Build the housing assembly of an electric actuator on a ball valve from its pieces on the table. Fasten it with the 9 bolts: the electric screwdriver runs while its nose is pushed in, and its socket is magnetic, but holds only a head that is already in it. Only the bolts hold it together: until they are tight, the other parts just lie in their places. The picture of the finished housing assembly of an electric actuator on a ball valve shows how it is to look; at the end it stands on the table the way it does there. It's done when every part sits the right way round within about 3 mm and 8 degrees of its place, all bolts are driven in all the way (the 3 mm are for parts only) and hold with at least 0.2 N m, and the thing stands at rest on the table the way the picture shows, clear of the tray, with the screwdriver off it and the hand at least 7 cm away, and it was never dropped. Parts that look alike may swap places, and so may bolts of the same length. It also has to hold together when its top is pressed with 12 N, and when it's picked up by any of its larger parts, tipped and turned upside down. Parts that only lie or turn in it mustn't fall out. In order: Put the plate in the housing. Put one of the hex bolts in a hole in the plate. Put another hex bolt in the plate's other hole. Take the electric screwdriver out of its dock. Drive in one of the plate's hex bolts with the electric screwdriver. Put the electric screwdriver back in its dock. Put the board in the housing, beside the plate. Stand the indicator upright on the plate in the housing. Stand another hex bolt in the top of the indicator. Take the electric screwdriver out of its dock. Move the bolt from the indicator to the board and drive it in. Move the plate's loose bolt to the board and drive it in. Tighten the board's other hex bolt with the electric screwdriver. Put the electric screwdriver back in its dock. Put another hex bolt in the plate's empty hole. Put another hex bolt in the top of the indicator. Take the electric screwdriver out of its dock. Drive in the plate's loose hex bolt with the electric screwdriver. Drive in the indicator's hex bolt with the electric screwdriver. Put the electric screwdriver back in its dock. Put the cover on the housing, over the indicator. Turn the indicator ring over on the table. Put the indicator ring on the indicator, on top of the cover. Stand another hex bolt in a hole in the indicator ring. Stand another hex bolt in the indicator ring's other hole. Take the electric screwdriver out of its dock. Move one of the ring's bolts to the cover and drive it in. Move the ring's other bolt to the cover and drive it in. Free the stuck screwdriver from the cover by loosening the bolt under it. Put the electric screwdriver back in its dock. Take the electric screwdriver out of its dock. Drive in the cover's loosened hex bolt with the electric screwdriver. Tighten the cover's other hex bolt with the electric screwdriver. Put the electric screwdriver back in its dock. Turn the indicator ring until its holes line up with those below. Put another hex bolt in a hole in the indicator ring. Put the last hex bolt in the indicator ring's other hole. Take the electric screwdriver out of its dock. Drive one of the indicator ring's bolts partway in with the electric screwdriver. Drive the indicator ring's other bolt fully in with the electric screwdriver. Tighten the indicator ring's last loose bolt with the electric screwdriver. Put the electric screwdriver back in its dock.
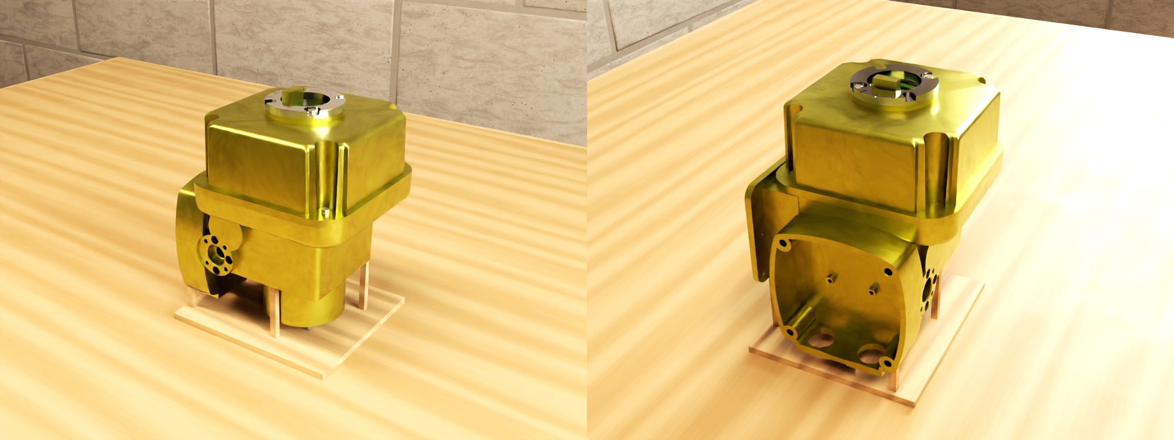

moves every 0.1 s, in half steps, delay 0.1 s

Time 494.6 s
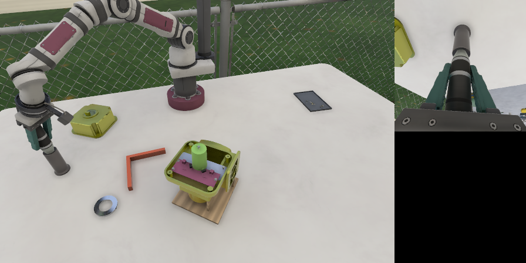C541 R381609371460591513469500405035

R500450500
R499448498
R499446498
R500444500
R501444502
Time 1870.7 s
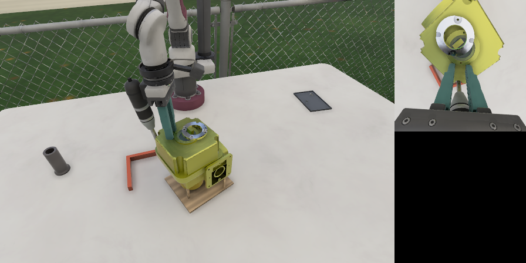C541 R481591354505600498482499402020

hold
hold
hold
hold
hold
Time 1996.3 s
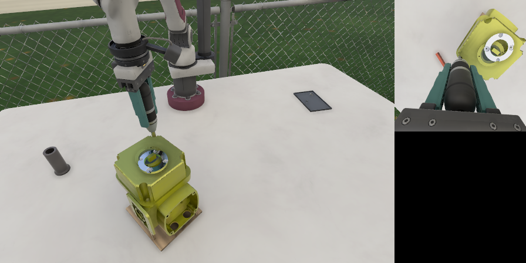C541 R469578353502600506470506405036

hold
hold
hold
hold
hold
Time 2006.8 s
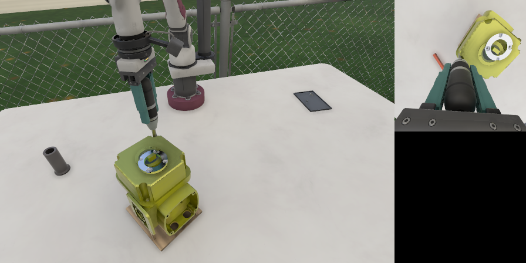C541 R470578355502600498470499405036

hold
hold
hold
hold
hold
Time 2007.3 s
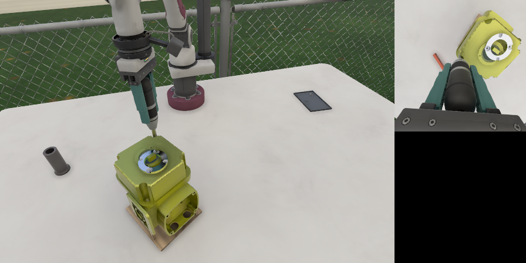C541 R470578355502600498470499405036

hold
hold
hold
hold
hold
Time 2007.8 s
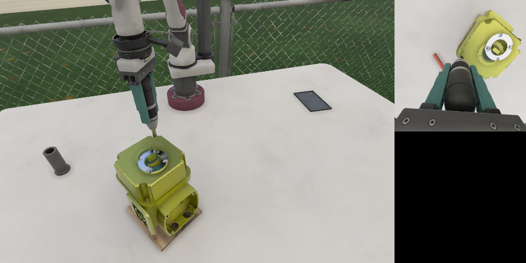C541 R470578355502600498470499405036

hold
hold
R500500496498500505500
R499500494500500504500
R499502494502500504500
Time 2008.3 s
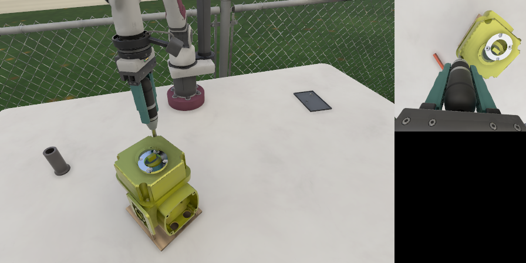C541 R470577354502600499470500404036

R500502496504500503500
R500502496505500502500
R502500495507500501500
R503502496507500501500
R502502499
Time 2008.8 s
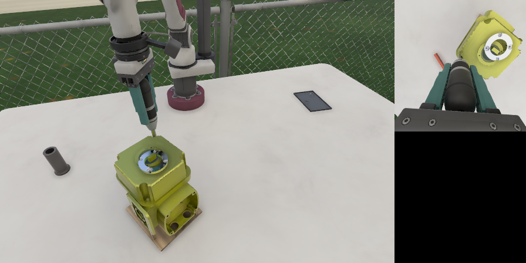C541 R470577354503600502470502405036

hold
R503498501
hold
R503500501
hold
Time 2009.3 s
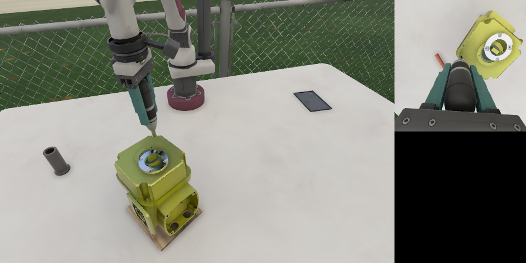C541 R470577354504600503470504405035

hold
hold
R502502499
R502500499
hold
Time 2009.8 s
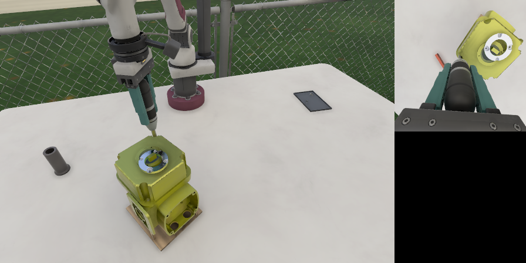C541 R470577354504600503470504405036

hold
hold
R500500500502482504500
R500500500501460502500
R500500500502462504500
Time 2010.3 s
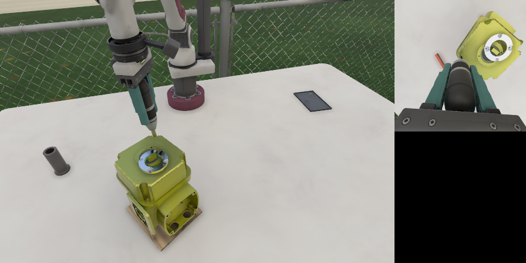C541 R470577353504600503478504402035

R502500499502482504500
hold
hold
hold
hold
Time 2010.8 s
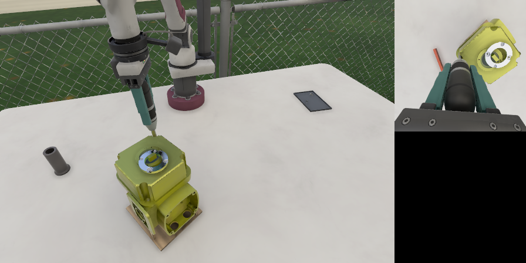C541 R470577353503600503491504401035

hold
hold
R501502502498500501500
R503502501495500503500
R503502501495500503500
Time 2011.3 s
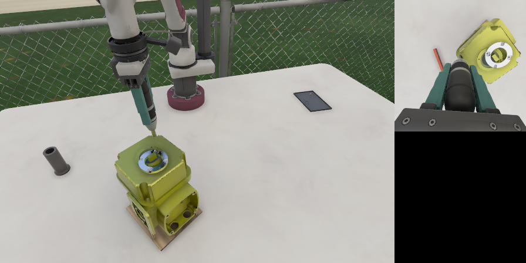C541 R470577354503600502491503400035

R501504502493500504500
R500504500492500502500
R499502498493500504500
R501502497493502504500
hold
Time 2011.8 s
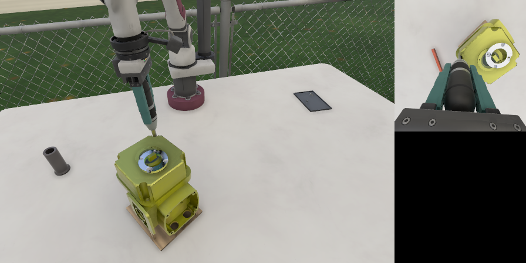C541 R470578355503600498491498400035

R498502496
hold
hold
hold
hold
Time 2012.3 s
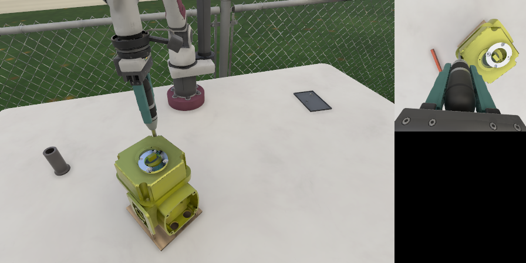C541 R470578355503600497491498400035

hold
hold
hold
R498504496
R498504496
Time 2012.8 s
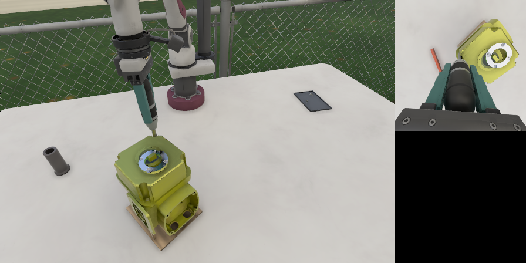C541 R470578355503600497491498400035

hold
hold
R498502496496502502500
R499502498493500504500
R499502498491500505500
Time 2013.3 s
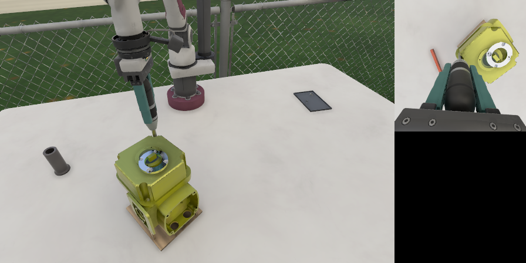C541 R470578355503600496491497400035

R498500496493500504500
hold
R497502495
hold
hold
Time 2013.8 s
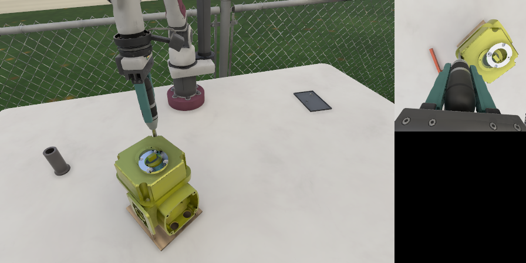C541 R470578355502600495492495400035

hold
hold
hold
R498502496493502504500
R498502496
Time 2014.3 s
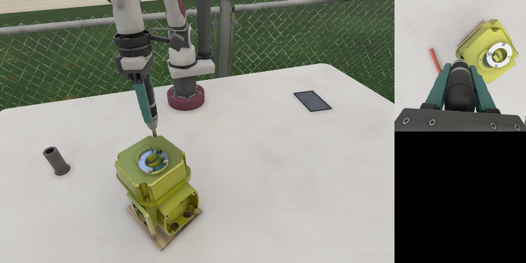C541 R470578355503600495491495401035

hold
hold
hold
R497502495
hold
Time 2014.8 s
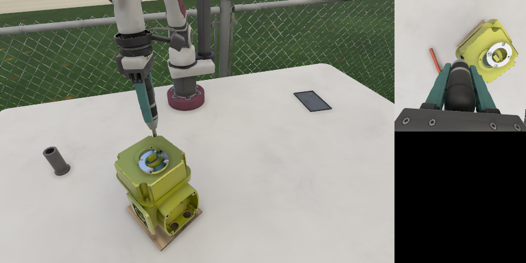C541 R470578356502600494491494401035

hold
R497504495491504500500
R494500494490502503500
hold
hold
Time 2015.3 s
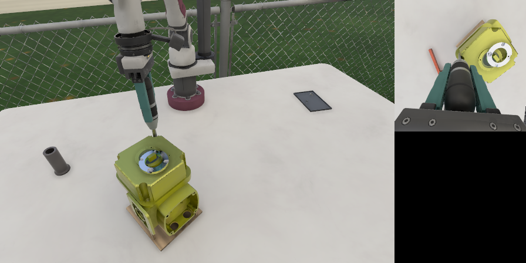C541 R470578356502600493492493401035

hold
hold
R496500493492500502500
hold
hold
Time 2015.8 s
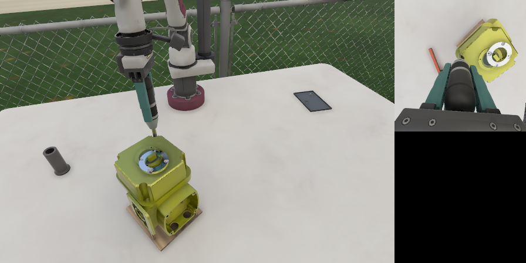C541 R470578356501600492491493401035

hold
hold
R496502493
hold
hold
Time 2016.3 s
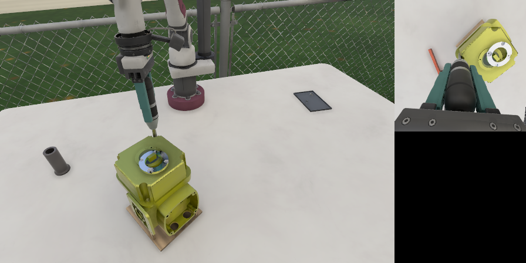C541 R470578356502600493491493401035

hold
hold
R494502494490500503500
R494500494488502504500
R496500493487500505500
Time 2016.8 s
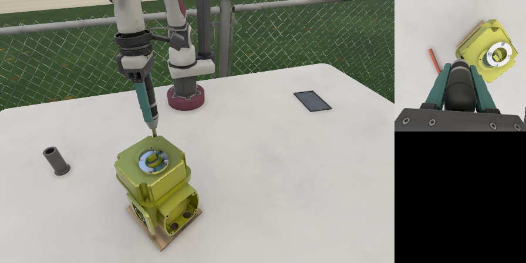C541 R470578356503600492491492401035

hold
R495500491488504502490
R495498491488504502490
R495498491488502504490
hold
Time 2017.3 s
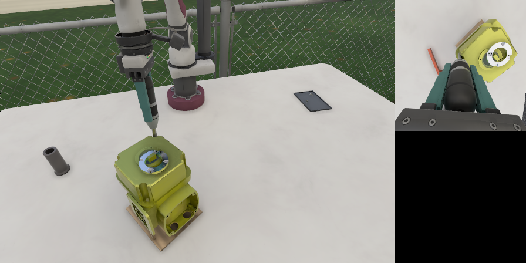C541 R470578356502600491491491401035

R495500491
hold
hold
hold
hold
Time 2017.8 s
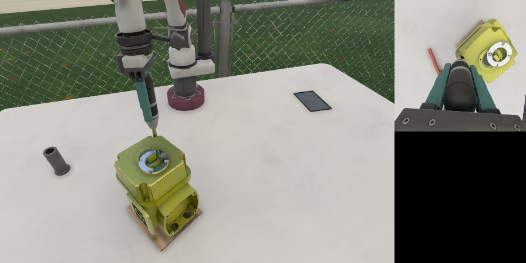C541 R470578356502600491491491401035

hold
hold
R495500491488502504500
R495500491
hold
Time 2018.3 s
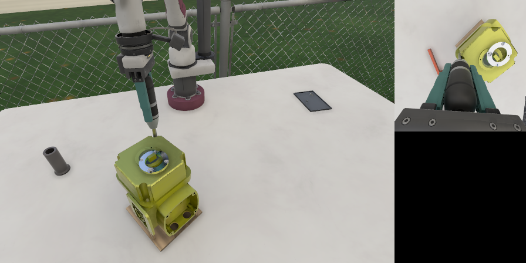C541 R470578356502600491491491401035

hold
hold
hold
hold
hold
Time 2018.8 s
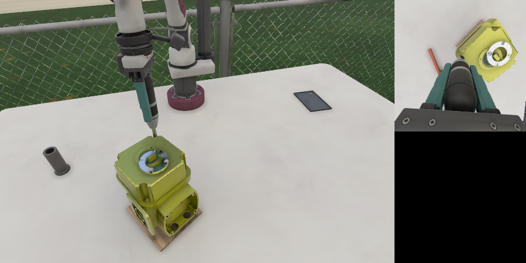C541 R470578356502600491490491401035

R497498490488500502500
hold
R497496490486500503500
hold
R497498490
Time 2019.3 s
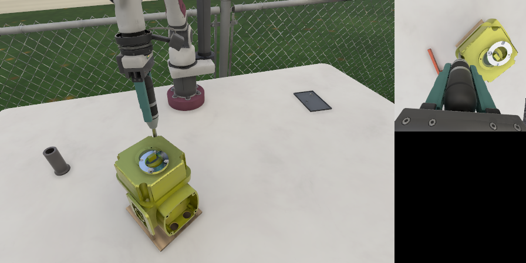C541 R470578356502600491490491401035

hold
hold
hold
hold
R497500490
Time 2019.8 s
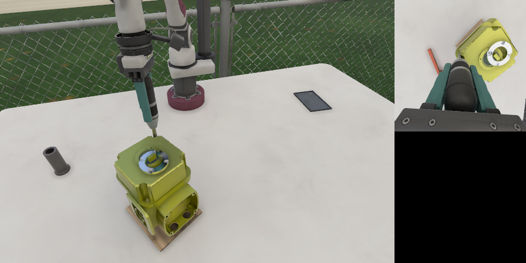C541 R470578356502600491490491401035

R497498490
hold
hold
hold
hold
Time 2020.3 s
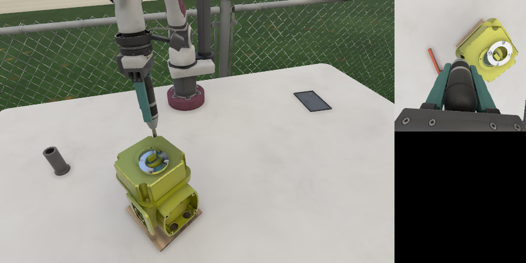C541 R470578356502600491490491401035

R499496489
R500498491
R499498489
hold
hold
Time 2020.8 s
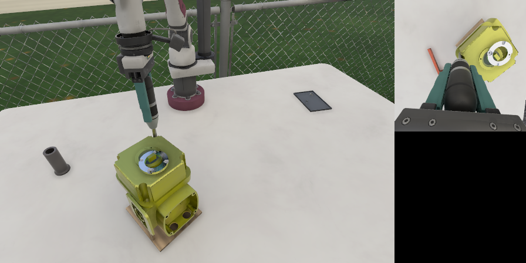C541 R470578356501600491490491401035

R498498492
R497498490
hold
hold
R498496492
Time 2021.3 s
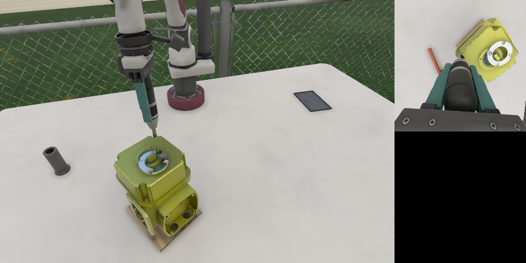C541 R470578356501600491490492401035

hold
hold
hold
hold
hold
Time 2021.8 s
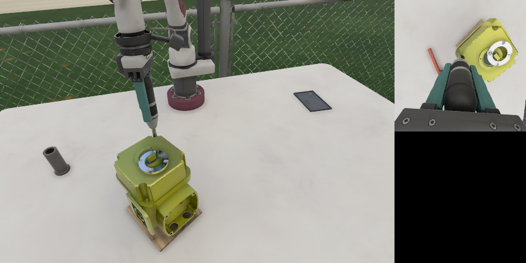C541 R469578356502600491490491401035

hold
hold
hold
hold
hold
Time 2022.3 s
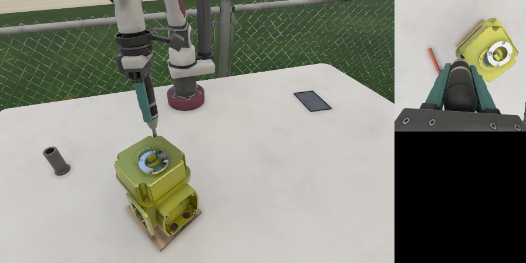C541 R470578356502600491491492401035

hold
hold
hold
hold
hold
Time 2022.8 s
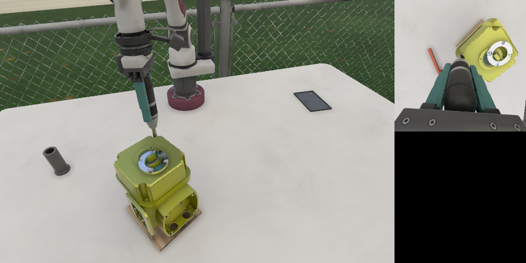C541 R470578356502600491490491401035

hold
R499500489
R500498491
hold
hold
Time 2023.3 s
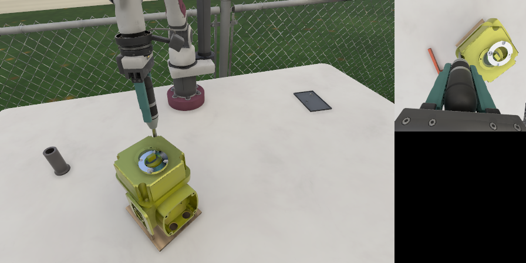C541 R470578356501600491491491401035

hold
hold
hold
hold
hold
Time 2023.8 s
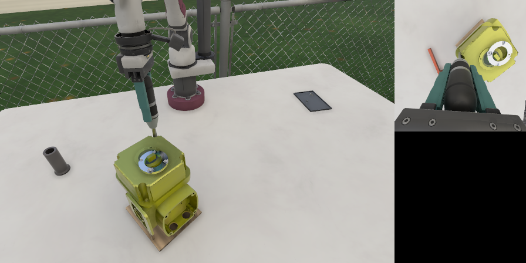C541 R470578356501600491490491401035

R499500489
R499498489
hold
hold
hold
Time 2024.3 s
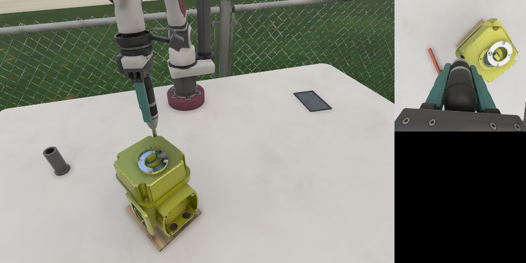C541 R469578356502600491491491401035

hold
hold
R500498491483500502500
R499498489
hold
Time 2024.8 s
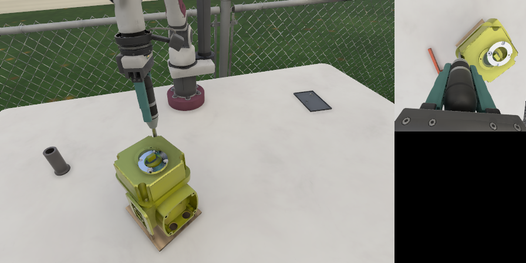C541 R470578356502600491491491401035

R499496489
hold
hold
R500500491
R500496491
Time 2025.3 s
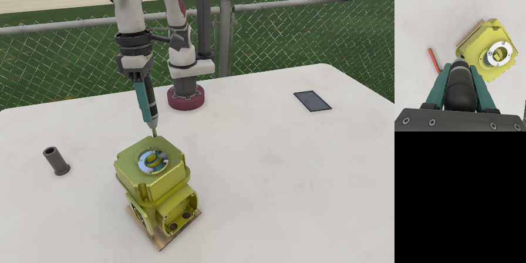C541 R469578356501600491491492401035

hold
hold
hold
hold
hold
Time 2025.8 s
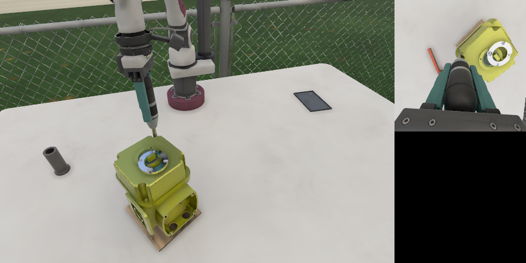C541 R470578356501600491491491401035

hold
hold
hold
hold
hold
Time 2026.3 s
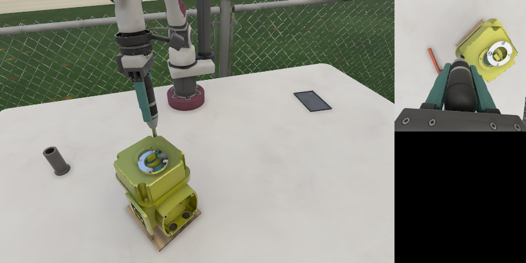C541 R469578356501600491491492401035

hold
hold
hold
hold
hold
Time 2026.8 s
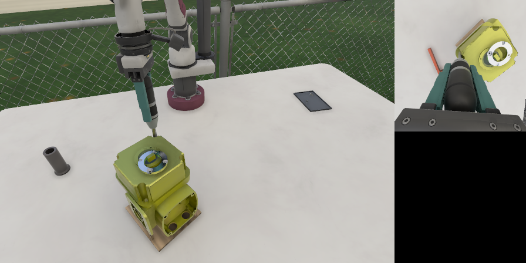C541 R469578356501600491491491401035

R501500488485500501466
R500498491
R500496491483500502500
R500496491481500503500
R500498491479500502500
